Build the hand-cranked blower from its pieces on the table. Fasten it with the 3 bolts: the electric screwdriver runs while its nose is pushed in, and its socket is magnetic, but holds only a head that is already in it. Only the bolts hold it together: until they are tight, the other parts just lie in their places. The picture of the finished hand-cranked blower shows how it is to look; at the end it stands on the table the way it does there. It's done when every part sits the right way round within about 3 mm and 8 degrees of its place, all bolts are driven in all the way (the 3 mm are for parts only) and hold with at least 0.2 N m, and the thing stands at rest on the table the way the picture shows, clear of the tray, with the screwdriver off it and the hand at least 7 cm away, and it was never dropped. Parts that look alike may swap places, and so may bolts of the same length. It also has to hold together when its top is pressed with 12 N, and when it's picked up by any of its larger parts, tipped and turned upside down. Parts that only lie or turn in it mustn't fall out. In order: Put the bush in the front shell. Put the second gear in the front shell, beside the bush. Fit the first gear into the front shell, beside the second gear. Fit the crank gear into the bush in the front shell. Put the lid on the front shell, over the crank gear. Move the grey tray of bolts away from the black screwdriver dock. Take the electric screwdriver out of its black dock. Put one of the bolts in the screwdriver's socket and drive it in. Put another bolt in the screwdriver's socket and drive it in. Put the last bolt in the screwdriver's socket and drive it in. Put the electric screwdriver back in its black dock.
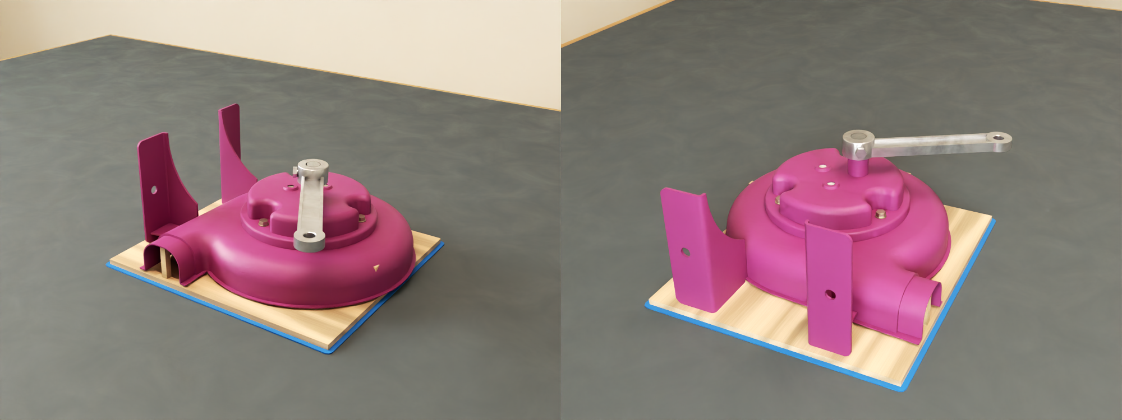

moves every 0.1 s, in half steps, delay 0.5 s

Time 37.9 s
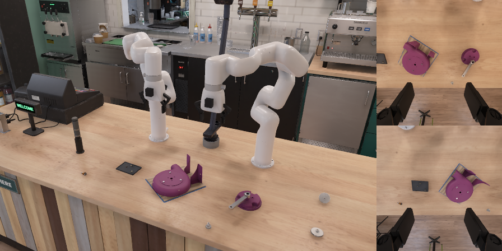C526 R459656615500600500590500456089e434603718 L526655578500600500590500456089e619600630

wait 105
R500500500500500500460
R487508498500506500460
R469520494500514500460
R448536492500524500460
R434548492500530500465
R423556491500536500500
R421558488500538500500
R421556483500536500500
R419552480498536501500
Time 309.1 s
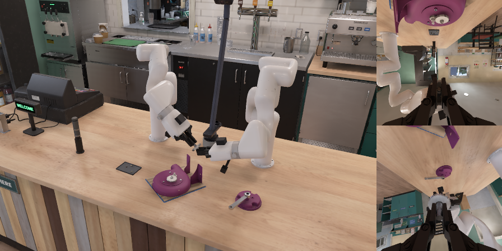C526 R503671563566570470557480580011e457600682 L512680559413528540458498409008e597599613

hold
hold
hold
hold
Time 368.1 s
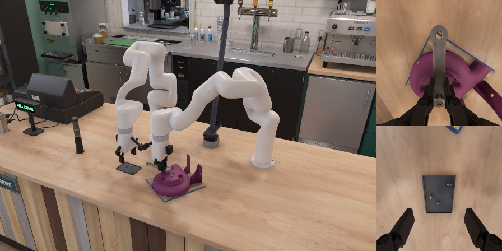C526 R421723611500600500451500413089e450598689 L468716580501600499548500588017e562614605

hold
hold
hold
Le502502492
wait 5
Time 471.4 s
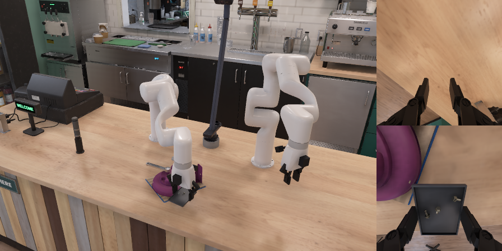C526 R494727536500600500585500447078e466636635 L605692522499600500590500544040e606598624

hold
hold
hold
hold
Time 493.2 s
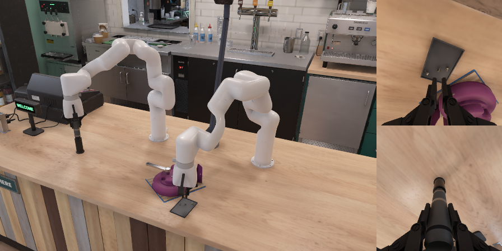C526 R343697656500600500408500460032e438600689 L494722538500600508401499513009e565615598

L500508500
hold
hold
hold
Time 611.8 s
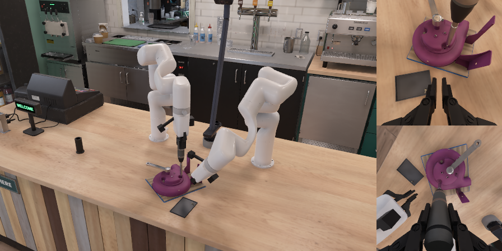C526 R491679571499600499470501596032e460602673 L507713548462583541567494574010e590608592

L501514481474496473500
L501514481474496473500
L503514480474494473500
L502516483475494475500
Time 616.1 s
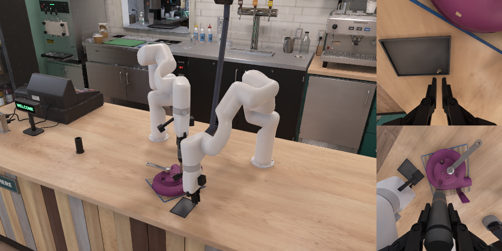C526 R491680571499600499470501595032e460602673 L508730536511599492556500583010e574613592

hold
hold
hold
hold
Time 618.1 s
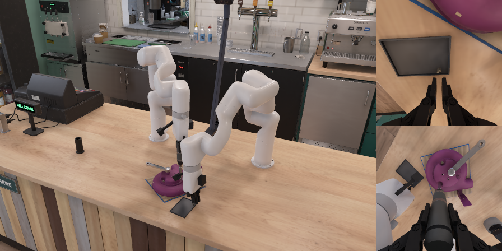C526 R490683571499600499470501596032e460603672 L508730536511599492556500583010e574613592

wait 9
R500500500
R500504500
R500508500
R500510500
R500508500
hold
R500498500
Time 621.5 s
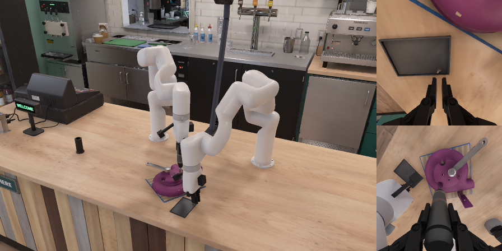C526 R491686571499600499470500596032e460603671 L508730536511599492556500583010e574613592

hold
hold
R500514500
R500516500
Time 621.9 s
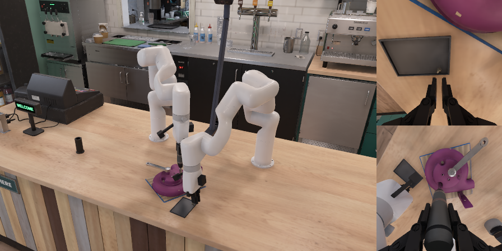C526 R490686570499600499470500596032e460603671 L508730536511599492556500583010e574613592

hold
hold
R499516503
hold
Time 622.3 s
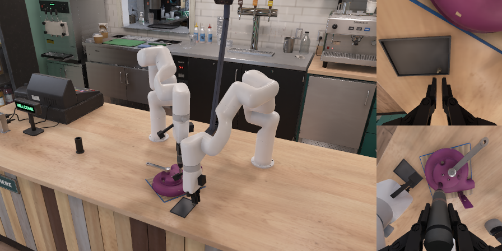C526 R491686571499600499470500596032e460603671 L508730536511599492556500583010e574613592

hold
hold
hold
hold
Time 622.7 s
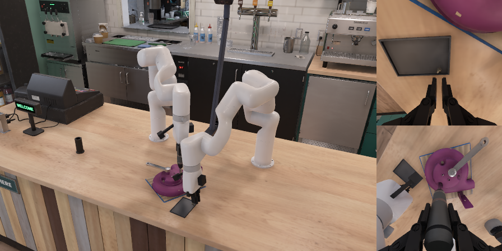C526 R491687570499600500470500596032e460603671 L508730536511599492556500583010e574613592

R498516501
hold
hold
R499516503
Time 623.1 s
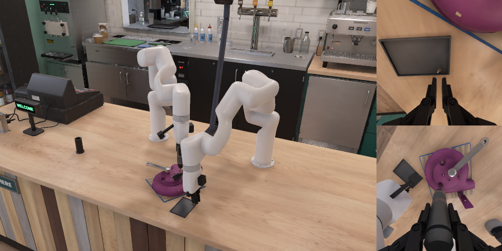C526 R491687571499600499470500596032e460603671 L508730536511599492556500583010e574613592

hold
hold
hold
hold
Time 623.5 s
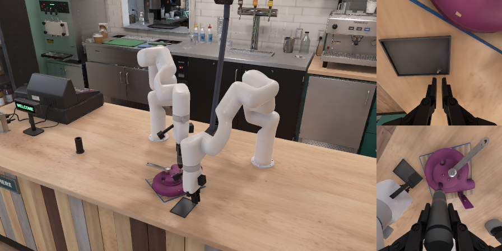C526 R491687570498600500470500595032e460603671 L508730536511599492556500583010e574613592

hold
R499510503
R499504503
R499500503
R501498502
R500494500
R500486500
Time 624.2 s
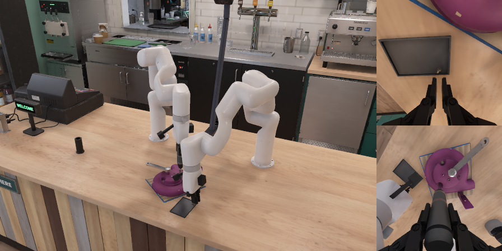C526 R490687571499600499470500596032e460603671 L508730536511599492556500583010e574613592

R500470500
R500454500
R500456500
R500466500
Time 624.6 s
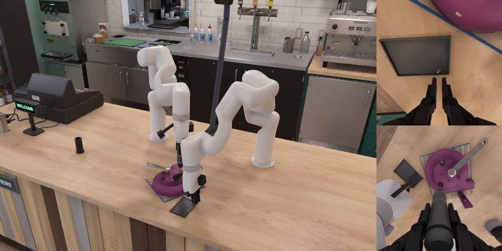C526 R490686571499600499470501596032e460603672 L508730536511599492556500583010e574613592

R500476500
hold
R500500500
hold
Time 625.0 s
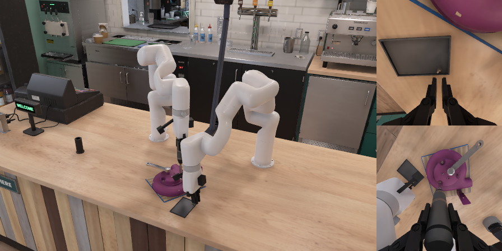C526 R490679571499600499470501596032e459602673 L508730536511599492556500583010e574613592

hold
hold
hold
hold
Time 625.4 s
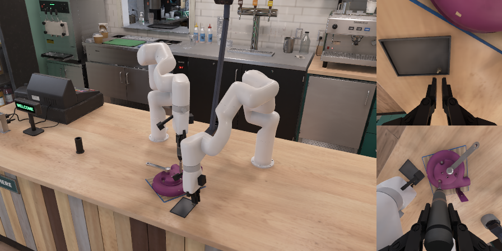C526 R490676571499600499470501596032e459602673 L508730536511599492556500583010e574613592

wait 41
L500502500500502500500
L499506498500508500500
L498514496500514500500
L498514496500518500500
L498512496500516500500
L499506498500510500500
hold
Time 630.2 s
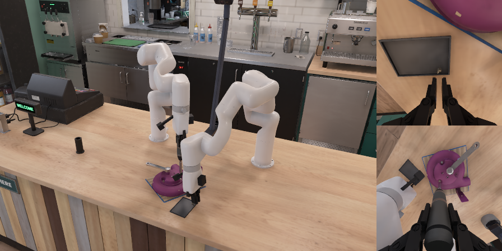C526 R490676571499600499470501596032e459602673 L507730536511599492559500581010e574613592

hold
hold
hold
L500502500
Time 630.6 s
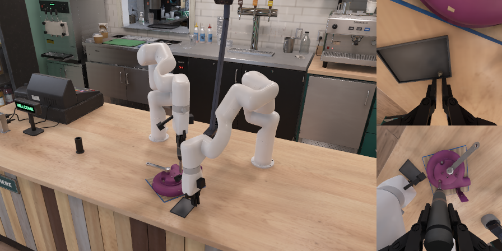C526 R490676571499600499470501596032e459602673 L507733536510599491567500574010e574614590

L500504500
L500506500
L500504500
L500504500
L501504502
L501506502
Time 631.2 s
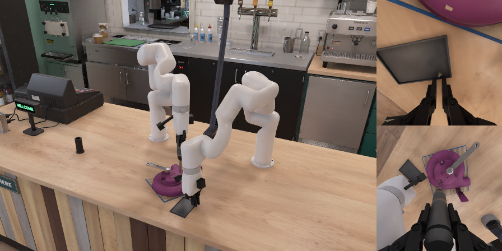C526 R490676571499600499470501596032e459602673 L507733535510599491567500574010e574614590

L500500500
hold
hold
L500500500
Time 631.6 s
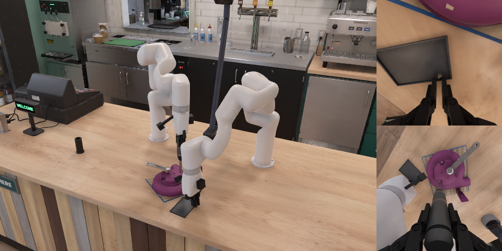C526 R490676571499600499470501596032e459602673 L507734535510599491567500574010e573614590

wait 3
L500500500500500500503
L501498502500500500503
L501498502500500500503
L500500500500500500495
hold
hold
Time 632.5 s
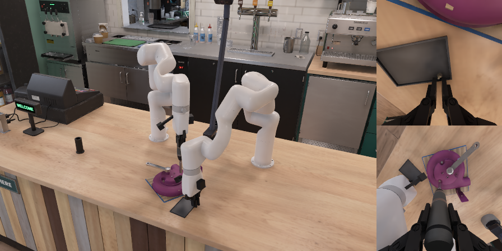C526 R490676571499600499470501596032e459602673 L507734536510599491567500574010e573614590

hold
hold
hold
hold
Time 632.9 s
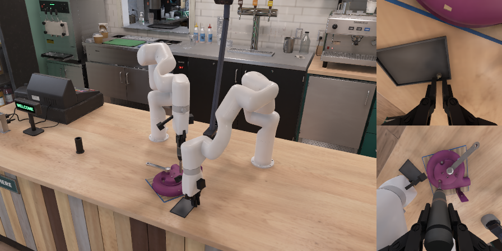C526 R490676571499600499470501596032e459602673 L507734536510599491567500574006e573614590

hold
Le518504479
Le536510461
Le539514454
Le541520453
L500500500e542524451
Le545530449
Le546538446
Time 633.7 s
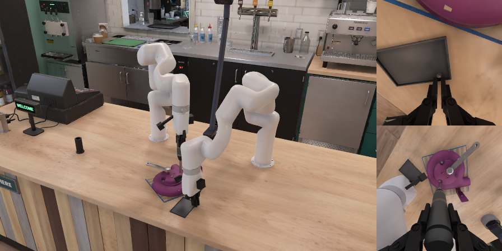C526 R490676571499600499470501596032e459602673 L507734536510599491567500574006e577615586

Le543542450
L496500502
L492498506e503512489
L488498511
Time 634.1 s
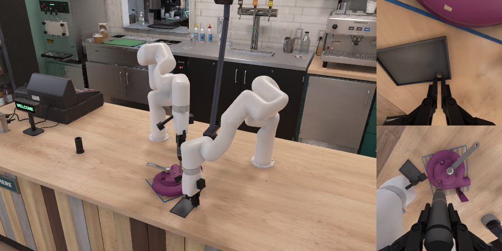C526 R490676571499600499470501596032e459602673 L507734536510599491567500574006e586620576

L494502510
L490500510
L490500510
L490500507
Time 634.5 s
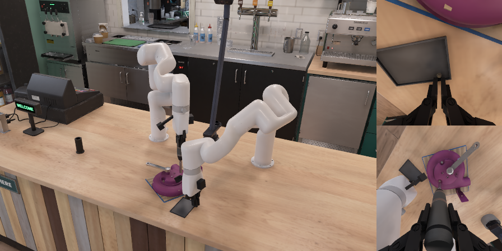C526 R490676571499600499470501596032e459602673 L507734536510599491567500574006e592626569

L490500507
L490502507
L494504506
L499506503
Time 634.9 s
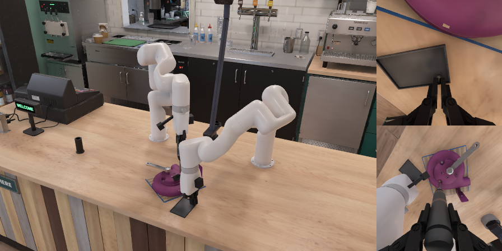C526 R490676571499600499470501596032e459602673 L505733538510599491567500574006e590626569

L501506502e496496505
hold
hold
hold
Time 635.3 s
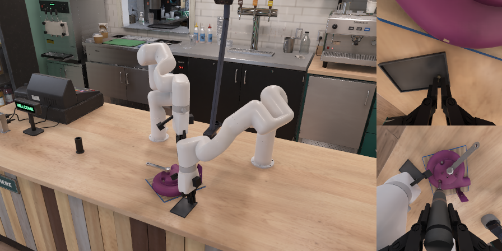C526 R490676571499600499470501596032e459602673 L503734540510599491567500574007e589626569

L500500500500500500494
hold
hold
L500500500
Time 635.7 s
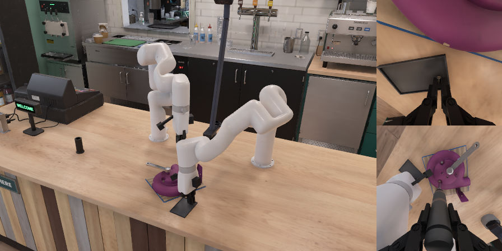C526 R490676571499600499470501596032e459602673 L502734540510599491567500574006e588626570

hold
hold
hold
hold
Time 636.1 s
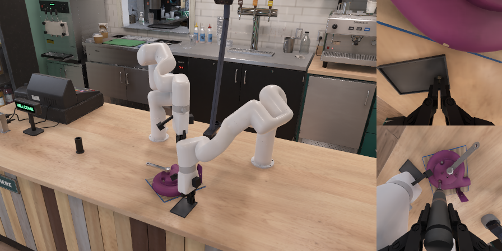C526 R490676571499600499470501596032e459602673 L502734540510599491567500574003e588626570

hold
hold
hold
hold
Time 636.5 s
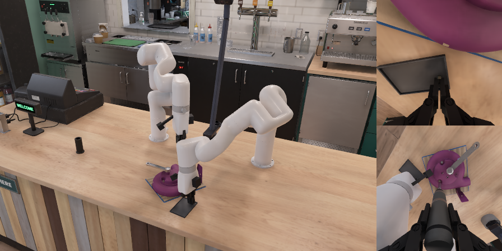C526 R490676571499600499470501596032e459602673 L502734540510599491567500574003e588626570

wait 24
L500500500500500500514
hold
L500500500500500500504
hold
hold
hold
hold
hold
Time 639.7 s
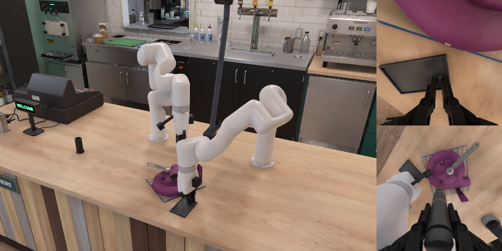C526 R490676571499600499470501596032e459602673 L502734540510599491567500574017e588626570

hold
hold
hold
hold
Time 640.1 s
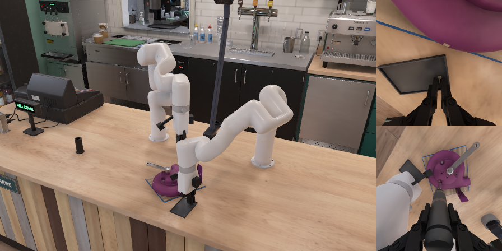C526 R490676571499600499470501596032e459602673 L502734540510599491567500574007e588626570

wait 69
R500496500
R499482507
R500468513
R498460522
R496466531
R493468542
R492472552
R492476545
R493482533
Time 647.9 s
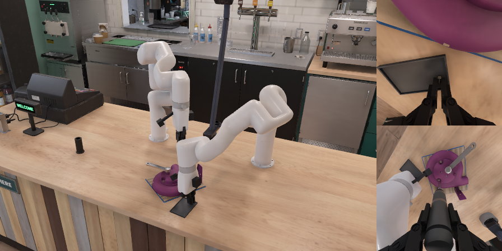C526 R490671574499600499470501596032e459601677 L502734540510599491567500574007e588626570

R494490519
hold
hold
hold
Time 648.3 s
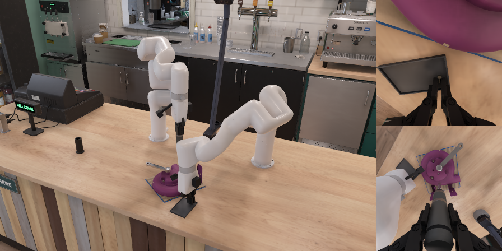C526 R489665583499600498470501595032e458599687 L502734540510599491567500574007e588626570

hold
hold
L500502500
L498502501
hold
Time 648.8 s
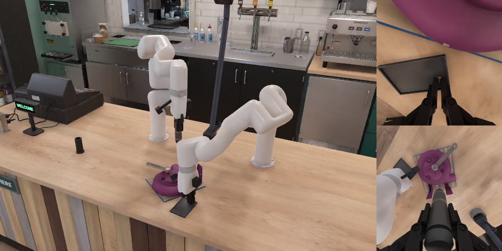C526 R488664586499600499470501596032e458598689 L502734540510599491567500574007e588626570

L499502503
L501502502500500500493
hold
hold
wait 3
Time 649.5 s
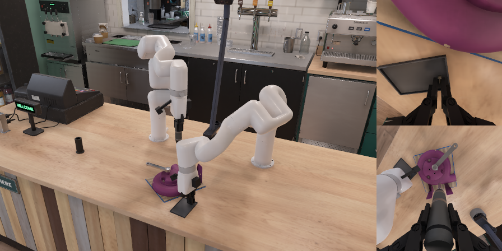C526 R488664586499600499470501596032e458598689 L502735540510599491567500574007e588626570

hold
hold
hold
hold
hold
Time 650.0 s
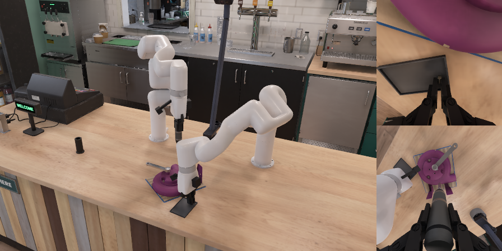C526 R488664586499600499470501596032e458598689 L502735540510599491567500574003e588626570

hold
hold
hold
hold
